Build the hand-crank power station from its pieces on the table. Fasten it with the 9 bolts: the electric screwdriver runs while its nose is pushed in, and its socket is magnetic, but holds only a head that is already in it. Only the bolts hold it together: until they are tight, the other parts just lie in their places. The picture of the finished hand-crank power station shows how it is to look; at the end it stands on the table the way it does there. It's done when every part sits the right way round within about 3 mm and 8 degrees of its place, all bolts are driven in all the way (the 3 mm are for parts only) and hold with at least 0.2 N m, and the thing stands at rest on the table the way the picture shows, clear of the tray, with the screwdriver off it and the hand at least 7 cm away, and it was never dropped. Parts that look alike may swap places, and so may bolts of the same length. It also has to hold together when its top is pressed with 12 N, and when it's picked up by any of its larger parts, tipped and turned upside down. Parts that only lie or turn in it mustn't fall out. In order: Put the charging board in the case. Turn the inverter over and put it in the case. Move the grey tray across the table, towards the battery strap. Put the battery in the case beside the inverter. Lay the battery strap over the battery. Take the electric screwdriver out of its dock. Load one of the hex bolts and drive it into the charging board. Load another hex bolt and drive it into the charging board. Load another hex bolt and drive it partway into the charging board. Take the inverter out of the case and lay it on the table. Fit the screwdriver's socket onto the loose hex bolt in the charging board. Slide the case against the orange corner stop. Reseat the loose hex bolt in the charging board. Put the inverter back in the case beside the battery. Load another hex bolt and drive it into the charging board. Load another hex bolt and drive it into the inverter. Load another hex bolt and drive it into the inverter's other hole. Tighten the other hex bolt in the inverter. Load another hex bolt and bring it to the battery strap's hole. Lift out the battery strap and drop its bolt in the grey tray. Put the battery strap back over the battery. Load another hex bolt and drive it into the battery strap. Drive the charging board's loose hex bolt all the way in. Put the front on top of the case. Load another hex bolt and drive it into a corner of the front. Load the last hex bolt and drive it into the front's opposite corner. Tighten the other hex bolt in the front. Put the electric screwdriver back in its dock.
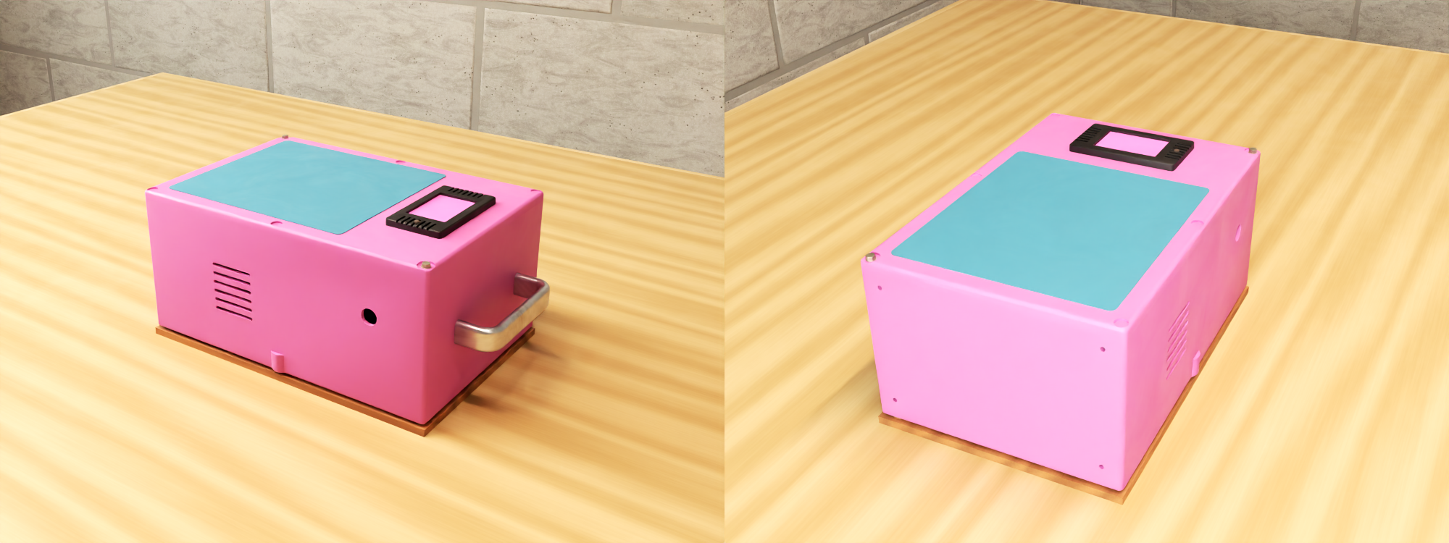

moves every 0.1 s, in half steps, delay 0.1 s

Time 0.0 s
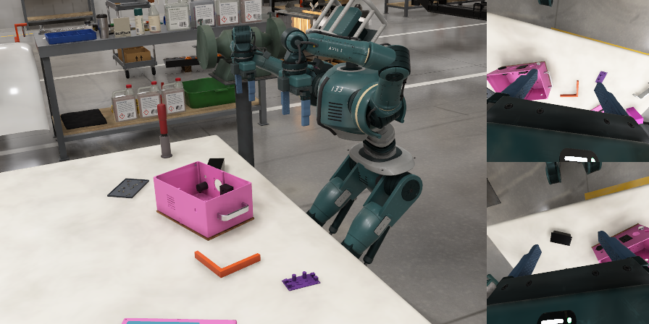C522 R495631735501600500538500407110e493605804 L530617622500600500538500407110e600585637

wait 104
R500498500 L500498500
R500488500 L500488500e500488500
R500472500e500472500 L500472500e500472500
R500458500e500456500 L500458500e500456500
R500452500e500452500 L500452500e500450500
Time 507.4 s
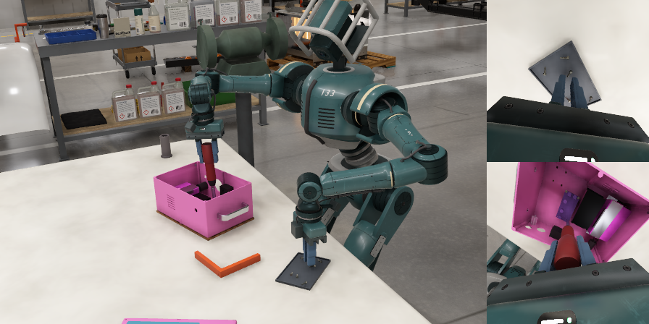C522 R465661655505600498402506517034e461616731 L534700568500600501532501405012e608634570

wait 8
Re498526498
hold
hold
hold
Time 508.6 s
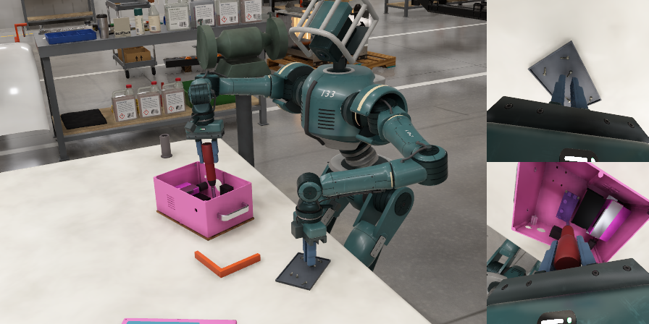C522 R465661655505600498402506517034e461619731 L534700568500600501532501405012e608634570

hold
hold
hold
hold
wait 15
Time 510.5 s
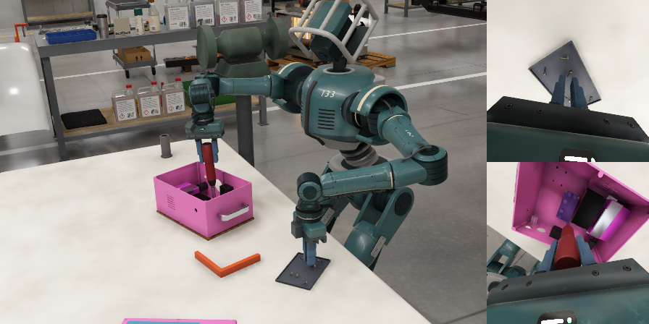C522 R465661655505600498402506517034e461619731 L534700568500600501532501405012e608634570

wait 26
R500506500
R500500498
R500498498
hold
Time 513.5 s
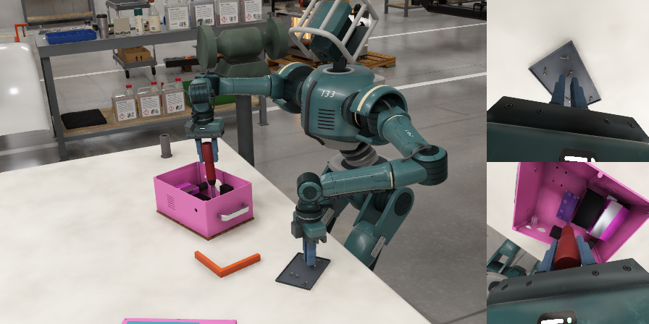C522 R465660655505600498402506517034e461618731 L534700568500600501532501405012e608634570

hold
hold
hold
hold
hold
hold
hold
R500500500
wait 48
R500500500498494500500
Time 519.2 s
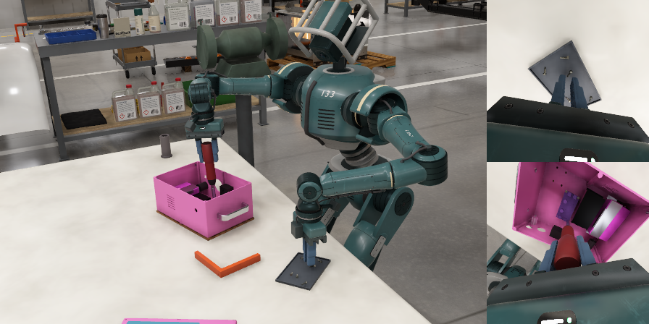C522 R465660655505600498402505517034e461618731 L534700568500600501532501405012e608634570

R500500500498486500500
R500498500498482500500
R500498500498480500500
R500498500498480500500
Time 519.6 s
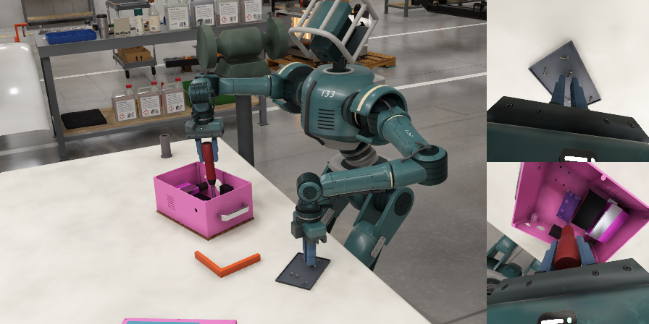C522 R465660655505600498401506509034e461618731 L534700568500600501532501405012e608634570

R500498498498482500500
R500498498500482500500
R500498498498482500500
R500498500498488500500
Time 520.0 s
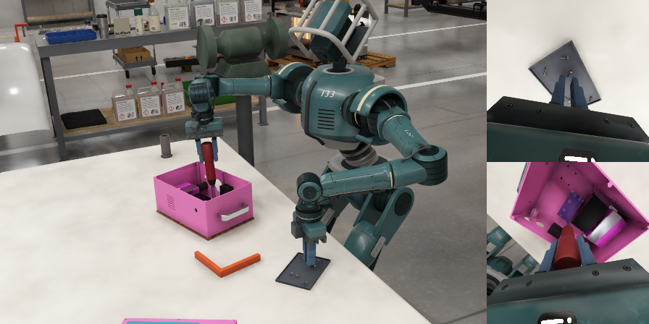C522 R465660655506600498400506495034e461619731 L534700568500600501532501405012e608634570

hold
hold
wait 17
R500498500498498500500
R500498500498492500500
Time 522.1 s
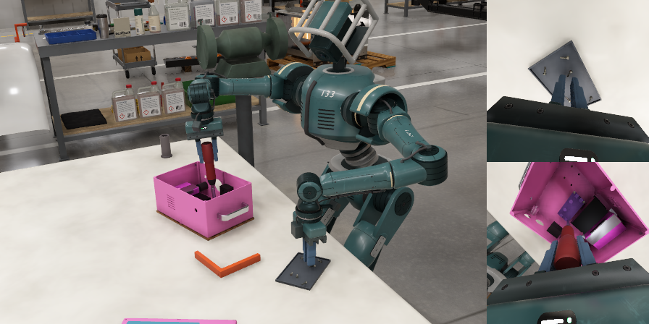C522 R465660655506600498401506490034e461619731 L534700568500600501532501405012e608634570

R500498500498486500500
R500498500498482500500
R500498500498480500500
R500498500498482500500
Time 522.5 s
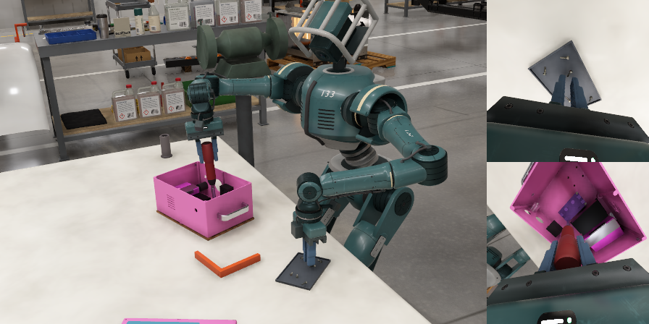C522 R465660656506600498402505479034e461619731 L534700568500600501532501405012e608634570

R500498500498482500500
R500498500498482500500
R500498500498482500500
R500498500500488500500
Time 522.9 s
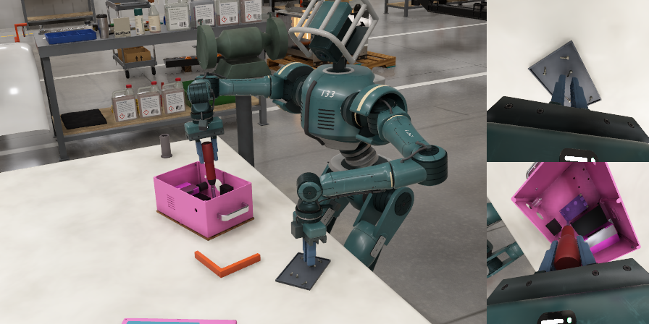C522 R465660656506600498406505466034e461620731 L534700568500600501532501405012e608634570

hold
hold
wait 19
R500498500500496500500
R500498500500490500500
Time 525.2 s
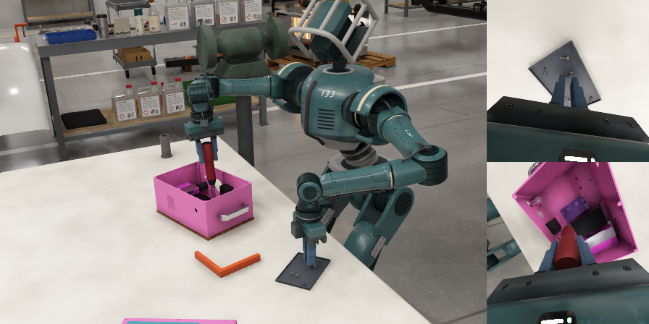C522 R465660656506600498407505463034e461620731 L534700568500600501532501405012e608634570

R500498500500484500500
R500498500500482500500
R500498500500480500500
R502498500500480500500
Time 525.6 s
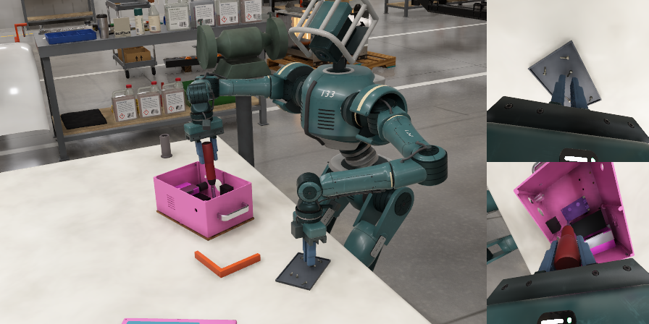C522 R465660656507600498411505454034e461620731 L534700568500600501532501405012e608634570

R502498502500482500500
R500498502500482500500
R500498500500484498500
R500498500500490498500
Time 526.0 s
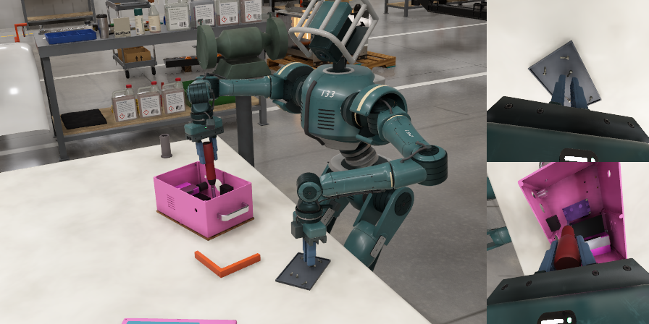C522 R465660656507600498419504442034e461620731 L534700568500600501532501405012e608634570

hold
hold
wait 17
R502498500500496500500
R500498500500490500500
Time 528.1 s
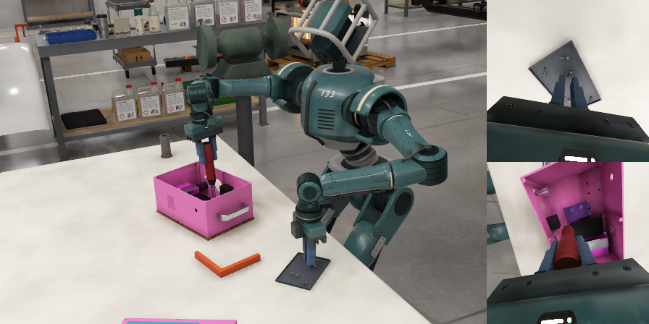C522 R465660656507600498421504439034e461620730 L534700568500600501532501405012e608634570

R500498500500484498500
R500498502500482498500
R502498502500480500500
R502500500500480500500
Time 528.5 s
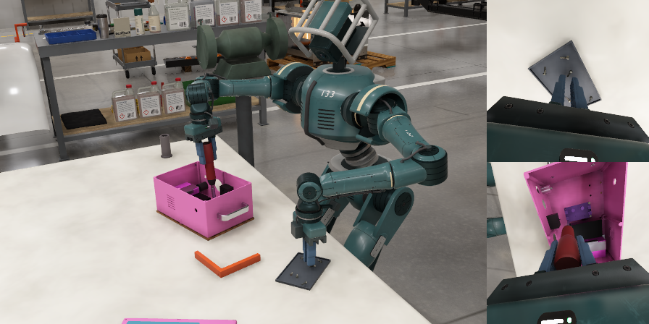C522 R465660656507600498428504431034e461620730 L534700568500600501532501405012e608634570

R500500500500480498500
R500498500500482498500
R500498500500484498500
hold
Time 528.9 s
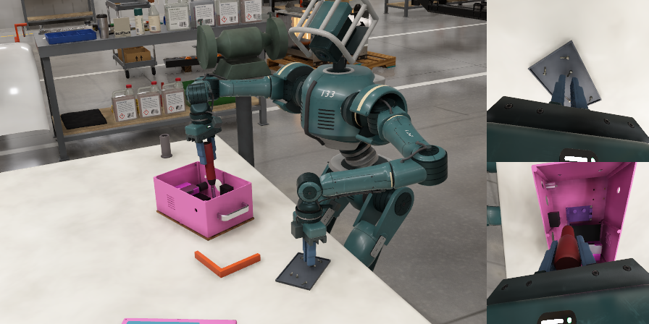C522 R465660656508600498438503421034e461621730 L534700568500600501532501405012e608634570

hold
R502498502
hold
hold
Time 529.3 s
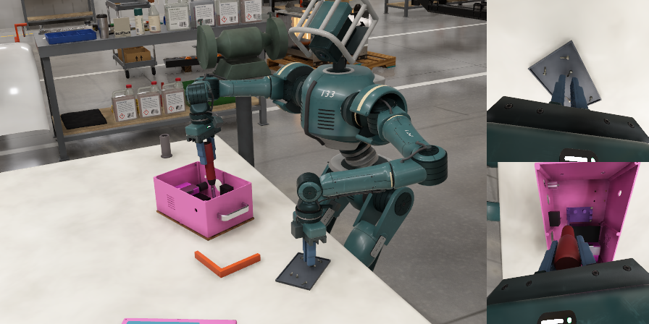C522 R465660656508600498441503419034e461621730 L534700568500600501532501405012e608634570

hold
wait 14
R502498500500496498500
R502498500500488498500
R502498500500482498500
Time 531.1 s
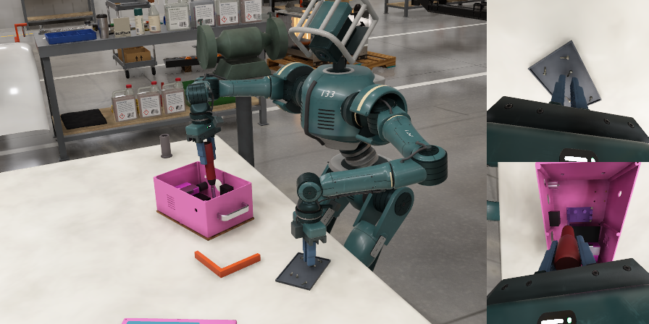C522 R465660656508600498443503418034e461621730 L534700568500600501532501405012e608634570

R502498500500480498500
R500498502500482498500
R500498502500482498500
R500498502500482498500
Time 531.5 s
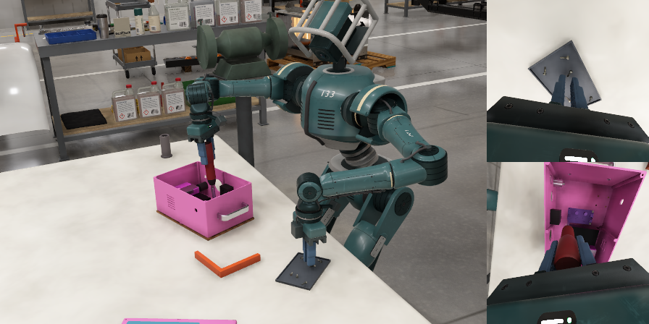C522 R465660656508600498454502411034e461621730 L534700568500600501532501405012e608634570

R502498500500480500500
R502498500500484500500
hold
hold
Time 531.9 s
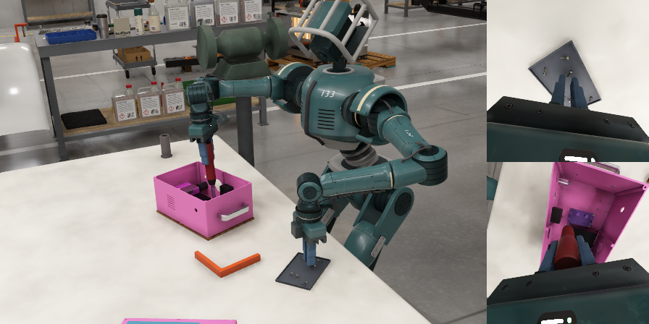C522 R465660656508600499466501406034e461621730 L534700568500600501532501405012e608634570

hold
hold
hold
hold
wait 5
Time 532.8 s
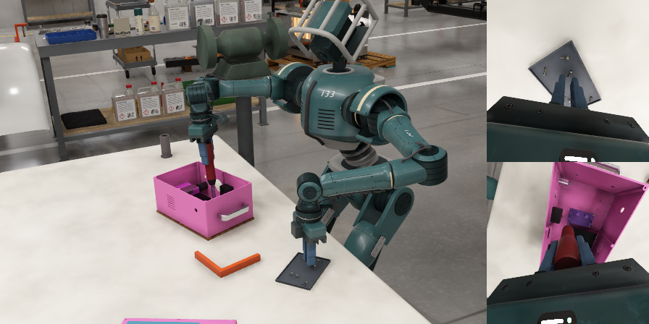C522 R465660656508600499465501406034e461621730 L534700568500600501532501405012e608634570

hold
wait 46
R500496500
R500494500
R500490500
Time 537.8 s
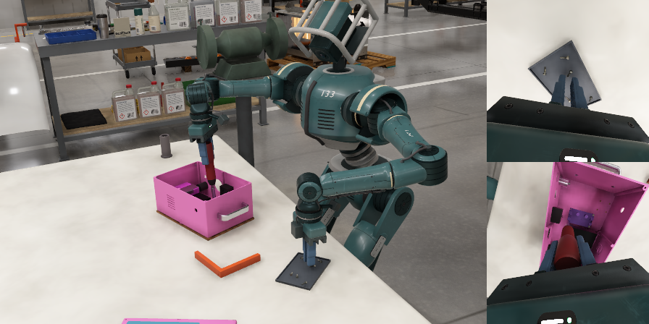C522 R465660656508600499465501406034e461621730 L534700568500600501532501405012e608634570

R500486500
R502482500
R502484500500500502500
R502482500500500506500
